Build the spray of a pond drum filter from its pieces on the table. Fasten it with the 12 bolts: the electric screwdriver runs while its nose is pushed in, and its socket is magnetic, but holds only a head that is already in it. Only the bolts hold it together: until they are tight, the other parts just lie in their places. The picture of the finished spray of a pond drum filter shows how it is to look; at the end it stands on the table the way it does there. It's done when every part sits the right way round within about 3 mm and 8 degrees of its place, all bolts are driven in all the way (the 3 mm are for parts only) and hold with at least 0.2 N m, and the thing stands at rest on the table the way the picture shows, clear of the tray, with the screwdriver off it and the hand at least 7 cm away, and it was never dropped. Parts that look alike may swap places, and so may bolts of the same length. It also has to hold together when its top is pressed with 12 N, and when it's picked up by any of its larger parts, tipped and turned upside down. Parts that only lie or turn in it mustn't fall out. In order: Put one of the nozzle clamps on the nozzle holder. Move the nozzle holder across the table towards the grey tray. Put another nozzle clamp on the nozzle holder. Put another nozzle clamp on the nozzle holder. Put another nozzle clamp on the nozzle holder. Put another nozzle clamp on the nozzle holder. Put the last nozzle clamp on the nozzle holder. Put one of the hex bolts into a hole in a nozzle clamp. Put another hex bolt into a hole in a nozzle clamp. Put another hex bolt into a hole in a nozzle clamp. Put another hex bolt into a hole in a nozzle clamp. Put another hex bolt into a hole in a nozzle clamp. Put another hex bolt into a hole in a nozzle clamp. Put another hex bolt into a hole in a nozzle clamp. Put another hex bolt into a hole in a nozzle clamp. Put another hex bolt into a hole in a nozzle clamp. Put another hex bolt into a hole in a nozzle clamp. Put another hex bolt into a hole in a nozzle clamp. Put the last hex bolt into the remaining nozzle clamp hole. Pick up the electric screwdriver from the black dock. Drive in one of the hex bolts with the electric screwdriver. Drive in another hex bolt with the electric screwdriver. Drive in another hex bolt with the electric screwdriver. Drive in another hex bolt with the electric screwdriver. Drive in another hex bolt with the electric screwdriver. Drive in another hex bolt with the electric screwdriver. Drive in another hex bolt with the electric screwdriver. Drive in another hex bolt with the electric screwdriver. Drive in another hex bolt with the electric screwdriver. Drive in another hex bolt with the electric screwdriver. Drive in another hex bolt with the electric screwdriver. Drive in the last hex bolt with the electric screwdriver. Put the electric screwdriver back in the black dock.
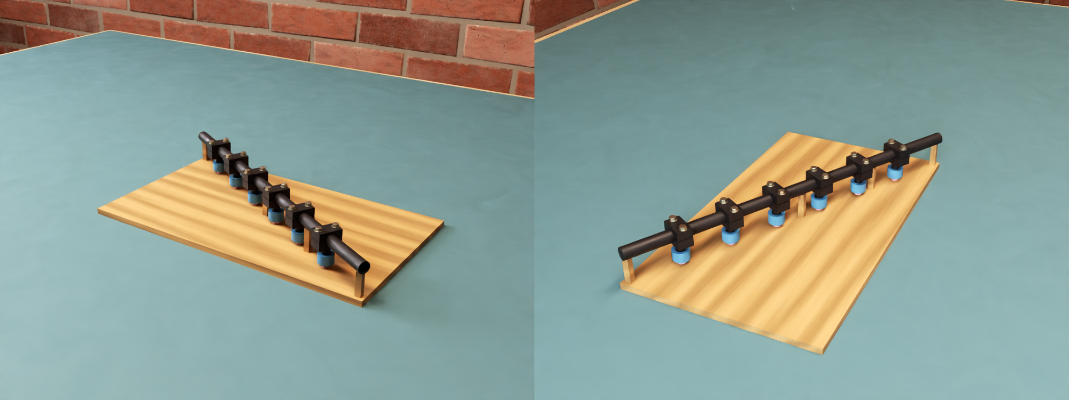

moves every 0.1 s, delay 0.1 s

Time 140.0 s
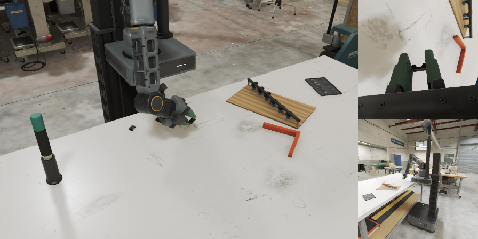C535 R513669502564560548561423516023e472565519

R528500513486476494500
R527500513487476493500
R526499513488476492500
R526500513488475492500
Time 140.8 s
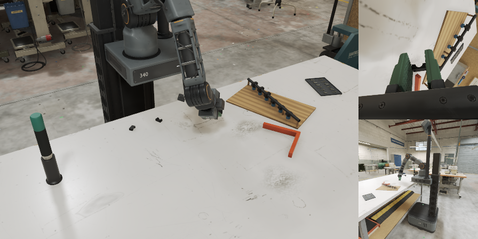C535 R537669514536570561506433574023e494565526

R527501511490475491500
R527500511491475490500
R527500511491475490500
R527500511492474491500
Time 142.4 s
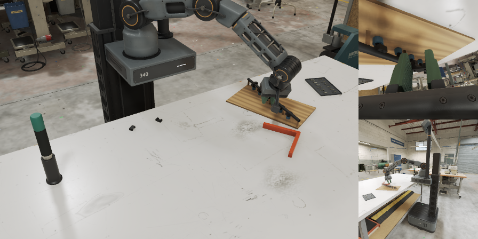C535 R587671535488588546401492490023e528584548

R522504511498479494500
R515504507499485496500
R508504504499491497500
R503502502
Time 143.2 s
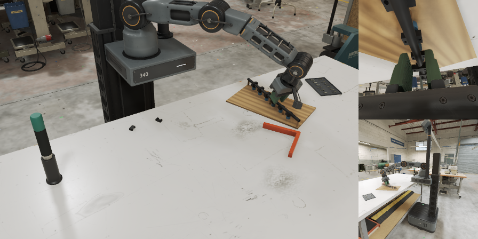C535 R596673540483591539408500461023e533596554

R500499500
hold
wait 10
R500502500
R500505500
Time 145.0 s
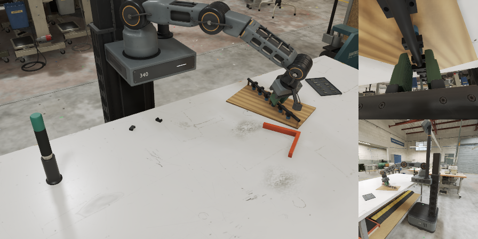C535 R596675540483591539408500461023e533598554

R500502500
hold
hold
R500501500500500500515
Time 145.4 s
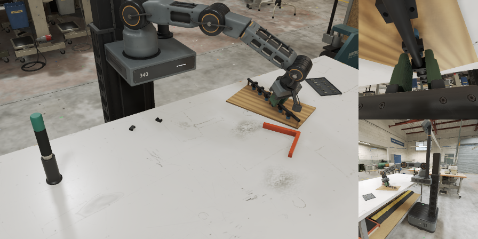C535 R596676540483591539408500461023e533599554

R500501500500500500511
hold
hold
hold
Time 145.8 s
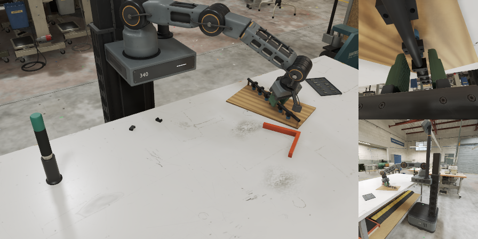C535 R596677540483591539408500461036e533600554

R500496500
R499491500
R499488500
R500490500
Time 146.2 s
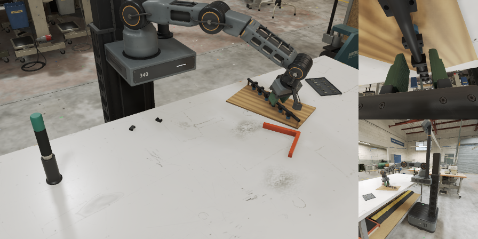C535 R596674540483591539408500461034e533598554

R501493500
hold
hold
hold
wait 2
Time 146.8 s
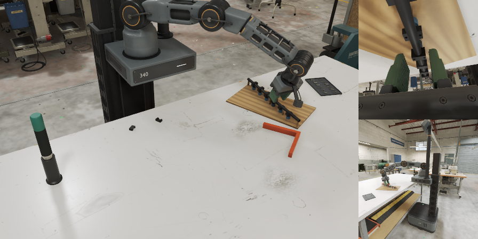C535 R596672540483591539408500461034e533595554

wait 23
R499498499500500500505
R497493497500502501500
R492489491498507502500
R483486481496514503500
R473485473495520505505
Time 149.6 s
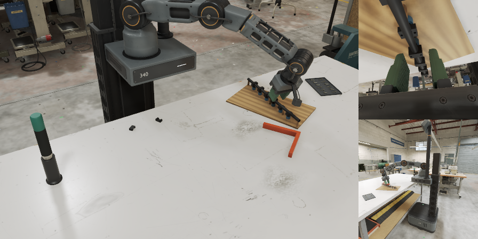C535 R594669538484591539406498466034e532591553

R466486468495525506497
R462488467494528507500
R459490467494528507500
R457491469494528507500
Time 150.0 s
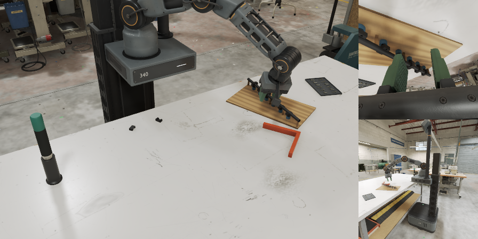C535 R580664525490593536401488502038e524575547

R458493472494528507500
R459494475495529507500
R458495477495529507500
R457495479495528507500
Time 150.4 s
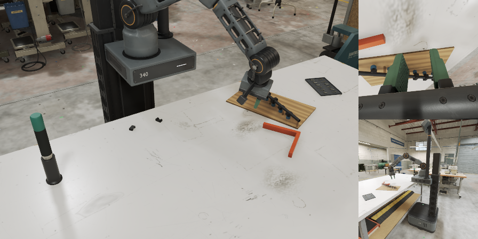C535 R562660512495595532413480545036e513563542

R458495482496528506500
R458495484496528506500
R457496486496528506500
R456497488496528506500
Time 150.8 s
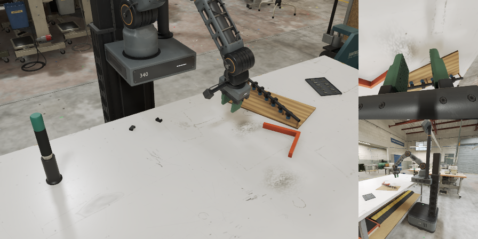C535 R543658503499596527443478579036e502555539

R455498491496528506500
R455498493496529506500
R457498496496529505500
R458498498497529505500
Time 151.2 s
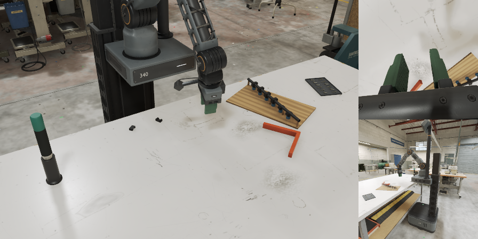C535 R524657499501598521484480597036e492548539

R459497500497528505500
R459497501497528505500
R460498502497529504500
R460499504497529504500
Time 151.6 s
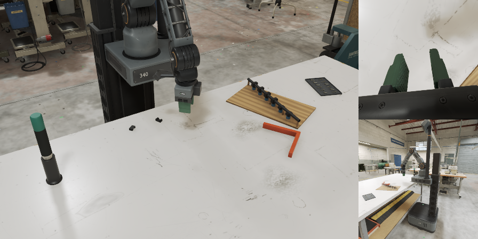C535 R505656499502599515529485595036e482542541

R461499507497529504500
R462500509497529504500
R463502510497529504500
R464502511498529503500
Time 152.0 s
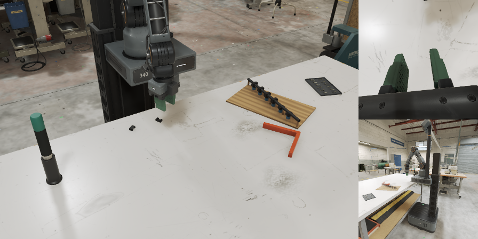C535 R490656501503599510564490577036e474538544

R466502514498529502500
R466503516497530503500
R467504518497530503500
R470506518497528502500
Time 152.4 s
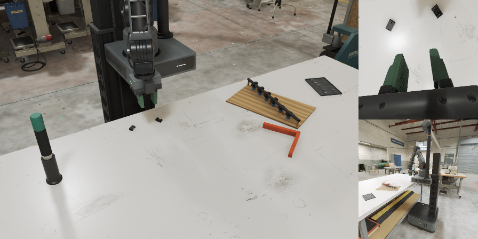C535 R472657507502600505593497536036e466534548

R475508517498525501500
R480509514498520501500
R488510509499512501500
R495509504500506501500
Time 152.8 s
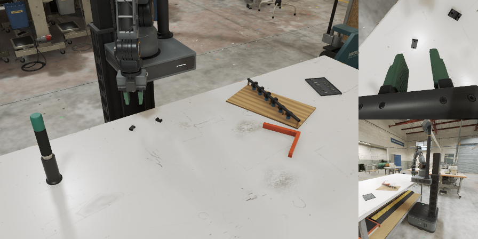C535 R460660514501600500600499498036e461533549

R499505501
hold
hold
hold
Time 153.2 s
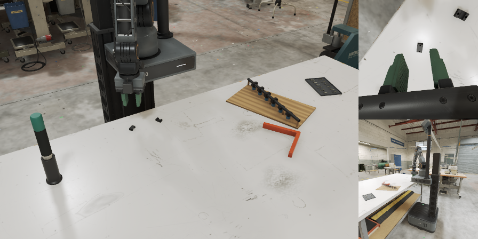C535 R459663515500600500600500493036e460535547

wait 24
R500500500500499500503
R500502499500495500500
R500504497500490500500
R500507496500482500500
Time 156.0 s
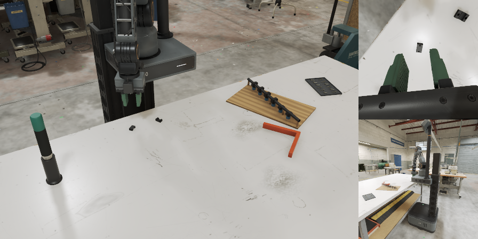C535 R459663515500600500600500496037e460535547

R499511495500476500496
R499512494500472500500
R499513493500470500500
R499513494500470500506
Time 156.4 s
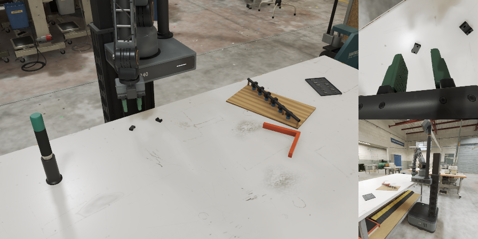C535 R459667513500600501595500530039e460538542

R499513494500470500500
R499513494499470500500
R499513494500471500500
R499512494500473500500
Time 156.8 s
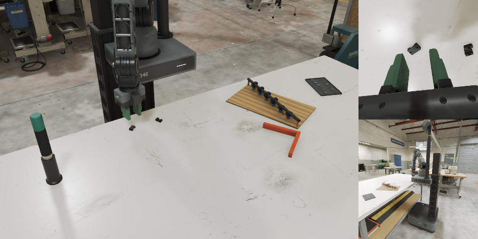C535 R459673510500600500572500569035e460543536

R499511495500476500500
R499508497500482500500
R499505498500488500500
R500502498500493500500
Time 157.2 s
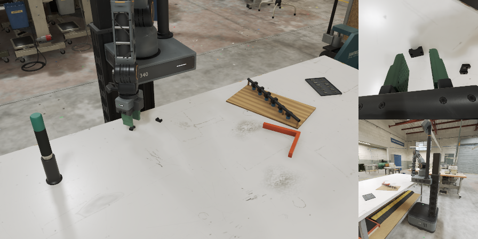C535 R458678508500600501543499590035e459547531

R500501499500496500500
hold
hold
hold
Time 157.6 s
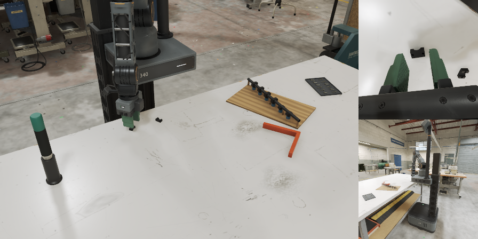C535 R458679507500600501536499593035e459547531

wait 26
R500501500
R500503500
R500506499
R500507499
R500507500
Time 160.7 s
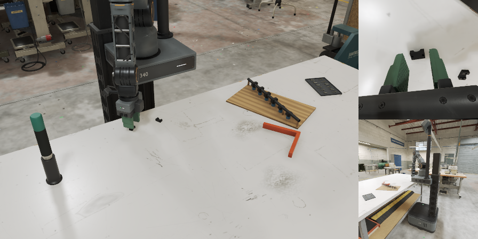C535 R458680507500600501536499593035e459549530

R500508500
R500507500
R500506500
R500504500
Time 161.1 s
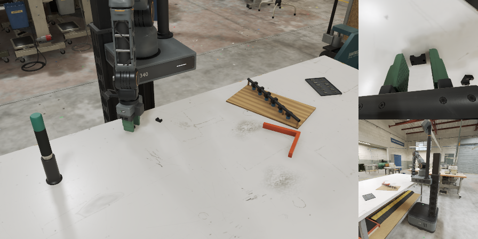C535 R458683507500600501536499593035e459551527

hold
hold
R500500500500501500465
hold
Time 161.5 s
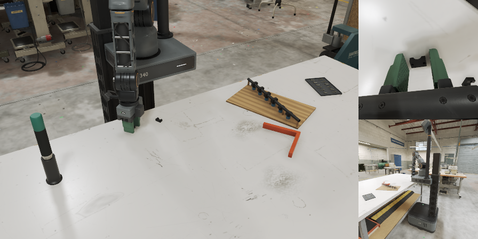C535 R458684507500600501537500593035e459552527

hold
hold
hold
hold
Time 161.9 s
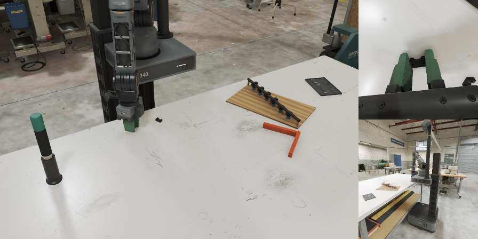C535 R458685507500600501537499593023e459552527

R500499500
R500494500
R500489500
R500488500
R500490500
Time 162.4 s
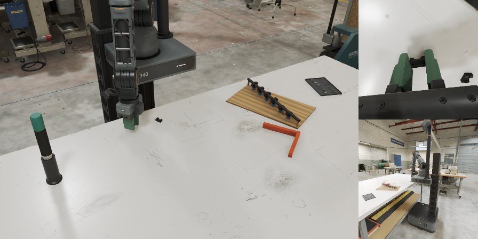C535 R458681507500600500537500593023e459550528

R500493500
hold
hold
hold
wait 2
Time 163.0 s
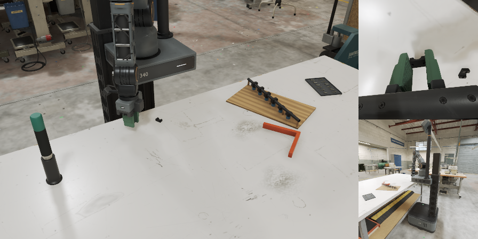C535 R458679507500600501537499593023e459548531

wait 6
R502499500
R508496501500501500500
R518494503500503500500
R530495505500505500500
R541495506500506500500
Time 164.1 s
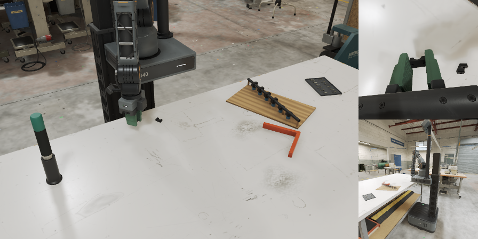C535 R462678508500600500539500592023e462546532

R548496507500507499500
R551496508500508499500
R551496508500509499500
R551496508500509499500
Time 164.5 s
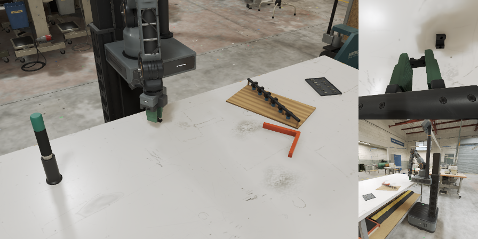C535 R482676511500600500549500587023e475545535

R550496508500508499500
R550496508500508500500
R549496507500509500500
R550497507501509499500
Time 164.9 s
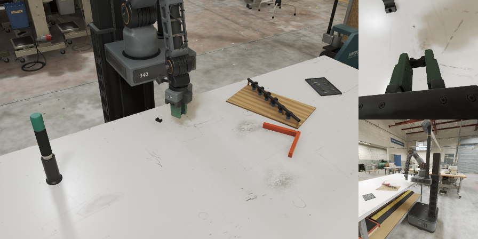C535 R504674515500600500560500580023e489545541

R551497508501508499500
R552497508500508499500
R552497507500508499500
R552497506500508499500
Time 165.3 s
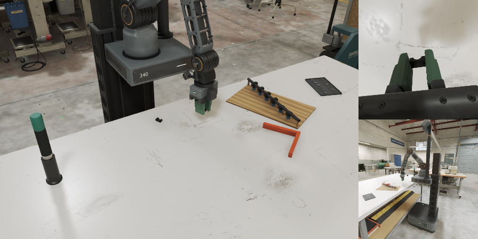C535 R526673519500600500569500572023e500547546

R551497506500509499500
R550498507500509499500
R550499507500508500500
R549499507500508500500
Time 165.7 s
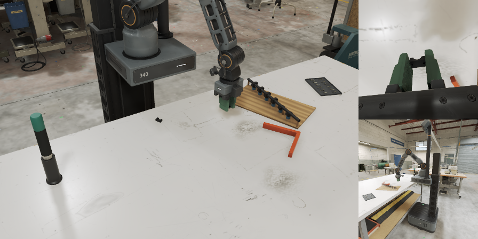C535 R548671522500600500578500562023e510552551

R549498507500508499500
R549498508500508499500
R550499509500509499500
R550500509500508499500
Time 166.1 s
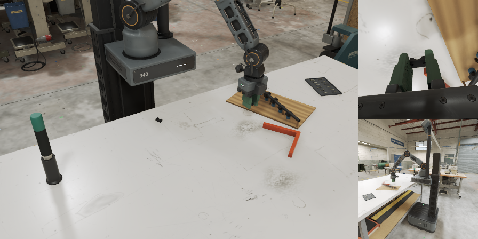C535 R570671525500600500585500552023e519559554

R549501508501508500500
R545501506500507500500
R535502505500505499500
R524502504500504499500
